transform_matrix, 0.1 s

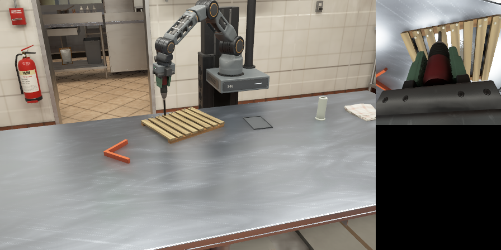R 337 -460 192, -14 -7 -99, -37 93 -1, 35. Base. Camera 1879 -716 638, -89 22 -40, 25 97 -2
matrix: -0.919 -0.369 -0.142 0.337 -0.363 0.930 -0.066 -0.460 0.157 -0.009 -0.988 0.192; gripper: 0.035
base: 0.000 0.000 0.000

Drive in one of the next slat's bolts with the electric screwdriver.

matrix: -0.921 -0.362 -0.143 0.336 -0.356 0.932 -0.063 -0.460 0.156 -0.007 -0.988 0.187; gripper: 0.026
